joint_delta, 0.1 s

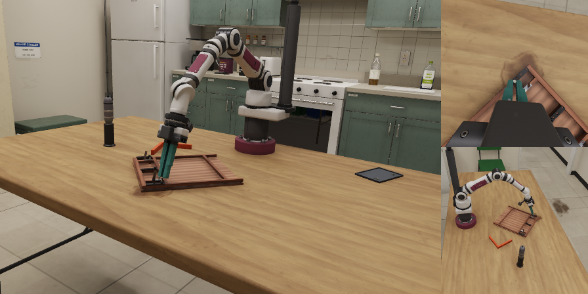R joints 0 55 75 -6 34 -14, 579 3 49, 34 1 -94, 5 -100 0, 6. Camera 1334 661 406, -82 -51 -26, -54 84 5

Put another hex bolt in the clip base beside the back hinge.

R500503500501496501494
